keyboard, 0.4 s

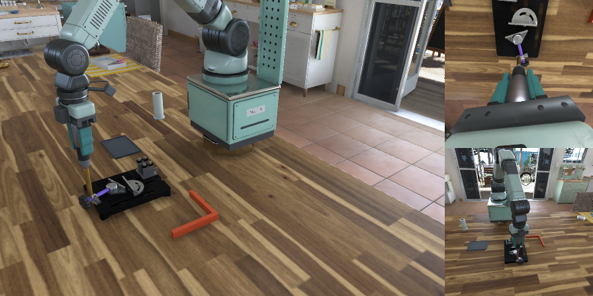R -347 427 795, -2 100 -2, 75 0 -67, 34. Camera 613, 0 47 88, 100 -1 0

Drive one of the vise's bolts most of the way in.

> x34
